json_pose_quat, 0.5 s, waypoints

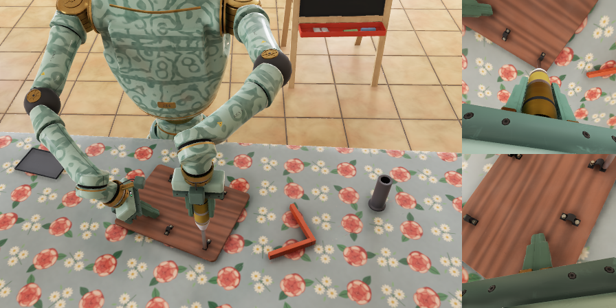R 543 27 25, -21 58 -79, 94 34 0, 0. L 637 179 170, 1 0 -100, 0 100 0, 37. Base. Camera 1279 308 1012, -70 -6 -71, -8 100 -1
{"right": {"position": [0.543, 0.027, 0.025], "rotation": [0.266, -0.542, -0.774, -0.189], "gripper": 0.000}, "left": {"position": [0.637, 0.179, 0.170], "rotation": [0.006, 0.000, 1.000, 0.001], "gripper": 0.037}, "base": [0.000, 0.000, 0.000]}

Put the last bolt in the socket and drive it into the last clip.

{"right": {"position": [0.543, 0.027, 0.020], "rotation": [0.265, -0.543, -0.775, -0.187]}, "left": {"position": [0.637, 0.178, 0.170], "rotation": [0.002, 0.000, 1.000, -0.002], "gripper": 0.027}}
